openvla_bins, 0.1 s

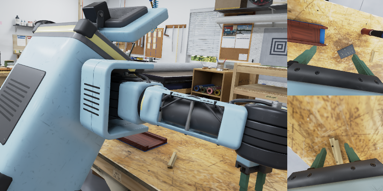R 322 284 725, -7 98 19, 90 -2 43, 56. L -200 -102 1306, -7 98 19, -67 -19 71, 110. Base. Camera 447, 6 -98 -19

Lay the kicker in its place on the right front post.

128 130 128 128 128 128 130 128 128 128 128 128 128 255 128 128 128
